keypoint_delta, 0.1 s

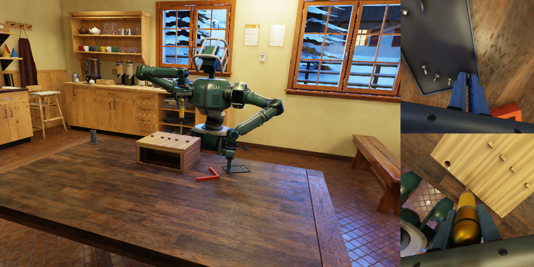R -103 276 1598, 0 100 0, -82 0 -58, 31. L 192 591 1375, -5 99 -11, -16 -12 -98, 6. Base. Camera 1369, 1 27 96, 100 -5 0

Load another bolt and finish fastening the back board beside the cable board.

R500501500475499482525499518 L501499500501501505499499496 B500500500
